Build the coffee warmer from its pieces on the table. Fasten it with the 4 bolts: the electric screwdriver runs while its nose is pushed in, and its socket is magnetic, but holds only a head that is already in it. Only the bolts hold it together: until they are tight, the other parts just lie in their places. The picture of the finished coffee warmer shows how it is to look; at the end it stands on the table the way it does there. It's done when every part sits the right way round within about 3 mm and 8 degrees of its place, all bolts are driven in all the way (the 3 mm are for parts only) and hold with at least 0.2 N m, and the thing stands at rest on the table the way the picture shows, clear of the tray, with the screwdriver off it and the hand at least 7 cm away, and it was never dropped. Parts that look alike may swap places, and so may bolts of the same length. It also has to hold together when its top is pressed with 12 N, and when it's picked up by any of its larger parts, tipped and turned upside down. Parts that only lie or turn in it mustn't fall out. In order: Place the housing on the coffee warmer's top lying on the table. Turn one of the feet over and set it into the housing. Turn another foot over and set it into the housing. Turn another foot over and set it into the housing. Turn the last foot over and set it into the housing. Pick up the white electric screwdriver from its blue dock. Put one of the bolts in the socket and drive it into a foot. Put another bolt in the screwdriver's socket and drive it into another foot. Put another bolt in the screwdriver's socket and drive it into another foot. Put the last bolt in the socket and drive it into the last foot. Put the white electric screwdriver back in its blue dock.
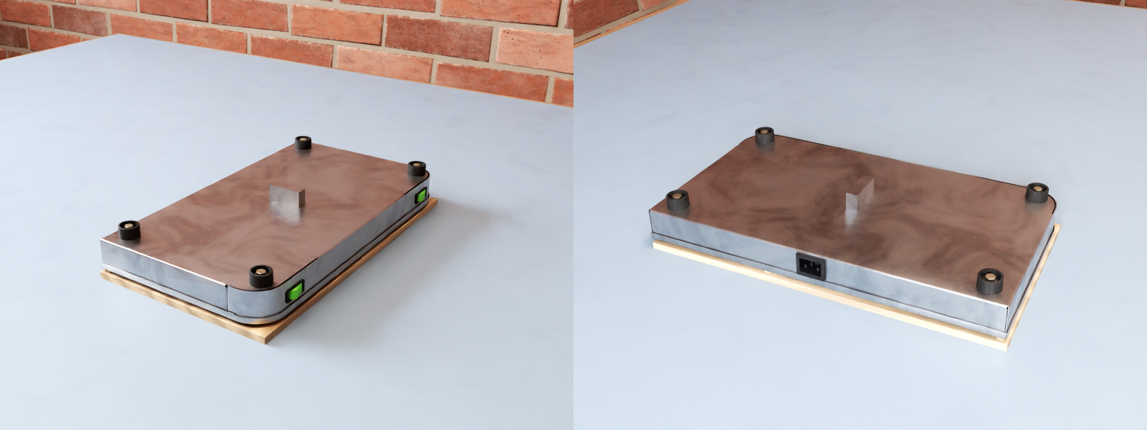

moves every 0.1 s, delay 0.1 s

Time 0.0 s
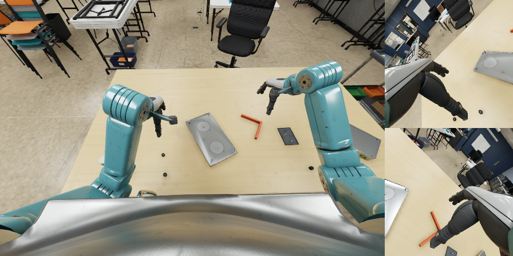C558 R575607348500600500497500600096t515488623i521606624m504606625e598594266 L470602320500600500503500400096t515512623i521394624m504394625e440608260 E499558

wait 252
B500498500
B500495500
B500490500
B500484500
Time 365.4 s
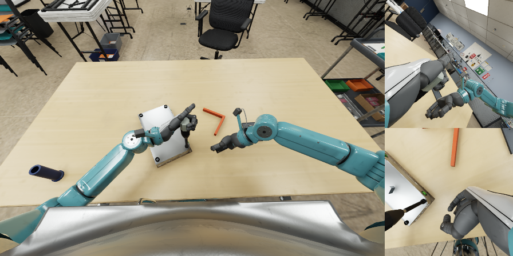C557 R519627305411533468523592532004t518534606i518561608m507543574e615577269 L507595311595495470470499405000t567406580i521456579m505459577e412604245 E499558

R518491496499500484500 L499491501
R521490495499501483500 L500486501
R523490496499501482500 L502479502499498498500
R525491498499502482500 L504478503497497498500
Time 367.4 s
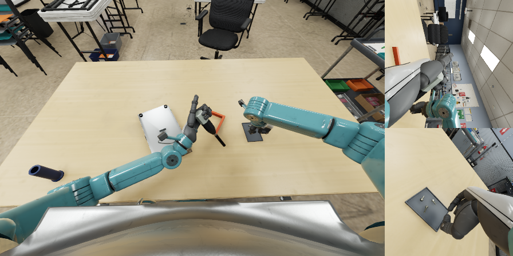C558 R580643330496600496599505515004t518534606i518561608m507543574e607573281 L520589323575435514491470405000t566406580i521456579m505459576e422606258 E499558

R510509509504500492500 L495509518491495484500i500500494
R506505505502500495500 L493512519490495486500
R502502502 L492514518490495488500m500499494
R501501501 L493513516491496490500
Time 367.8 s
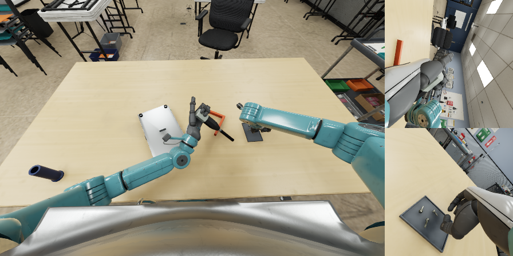C558 R585647334509600501598491515004t518534606i518561608m507543574e604576282 L517592330557423528490460409000t566406580i522457579m505459576e430608259 E499558

L495510512493497493500
L496506508495498496500
L498503504
hold
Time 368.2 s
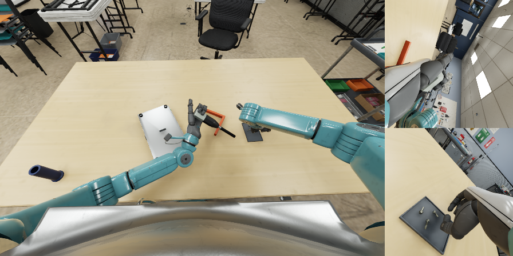C558 R585647334510600501598490515004t518534606i518561608m507543574e604576282 L514597336547420538489452413000t566406580i522457578m505459576e434608259 E499558

hold
hold
hold
L500499500
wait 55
R499502502
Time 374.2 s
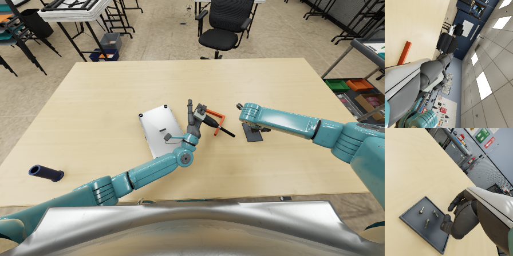C558 R585647334509600501598491515004t518534606i518561608m507543574e604576282 L514597336547420538489452413000t566406580i522457578m505459576e434608259 E499558

R499505504
R499509507500500501500e494500504
R500511508
R500511507
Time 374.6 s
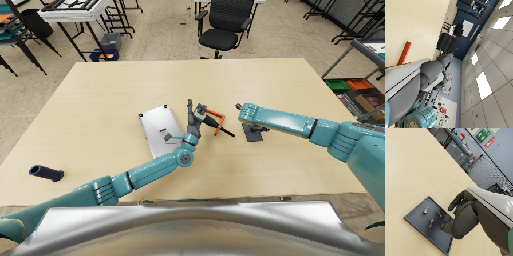C558 R585650337509600501599491515004t518534606i518561608m507543574e602576283 L514597336547420538489452413000t566406580i522457578m505459576e434608259 E499558

R500512503
R500510501
R500507501
R500504500
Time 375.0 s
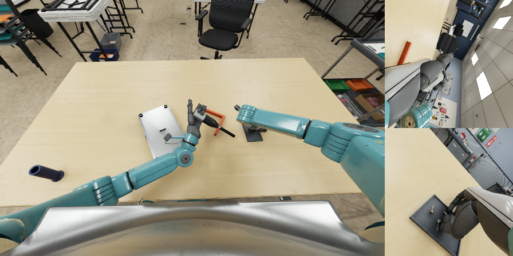C558 R585655338509600501599491515003t518534606i518561607m507543574e599578284 L514597336547420538489452413000t566406580i522457578m505459576e434608259 E499558

R499505500500500501500
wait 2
Ri499500502
hold
Ri499500503
hold
Ri499501503
hold
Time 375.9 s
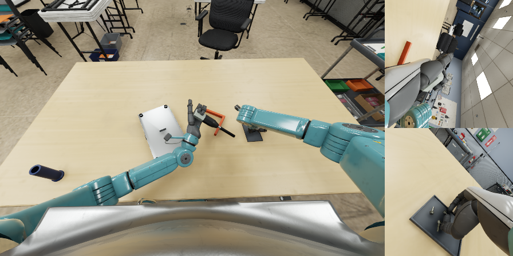C557 R584651342509600502598491516003t518534606i518560607m507543574e599575288 L513594339546420539491452413000t566406580i522457578m505459576e434605260 E499558

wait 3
Ri499502503
hold
hold
R499505499
R499504499
R499502499t500502501i500498502
Rt500504500i501495500
Ri501494499
Rt500503500i501494499
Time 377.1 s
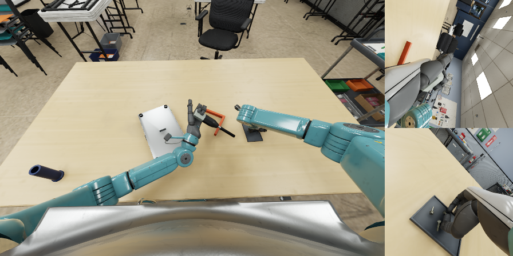C557 R584651342508600502598492516000t518536606i518558609m507543574e599575288 L513594339546420539491452413000t566406580i522457578m505459576e434605260 E499558

Ri501495500
Ri500496500
Rt500502500
Rt500499499
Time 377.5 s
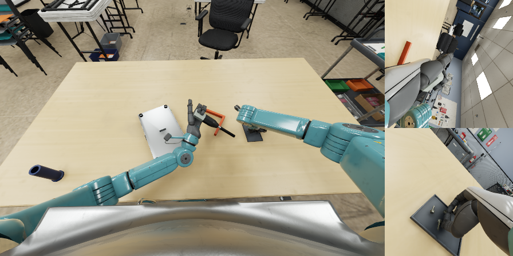C557 R584652342508600501598492516000t518538607i519552608m507543574e599575288 L513594339546420539491452413000t566406580i522457578m505459576e434605260 E499558

Rt501502498i501497498m500500498
Rt501503497i501496497m500500497
Rm500500497
Rt500505498i501496498m500500497
